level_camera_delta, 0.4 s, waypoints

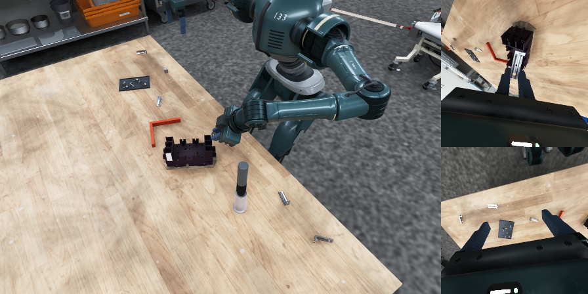R -192 605 1243, 0 100 0, 55 0 -83, 110. L -17 688 671, -50 77 39, -17 36 -92, 17. Base. Camera 1654, 0 75 67, 100 0 0

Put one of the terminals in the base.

R500500500500500500500 L465507532499498552483 B500500500
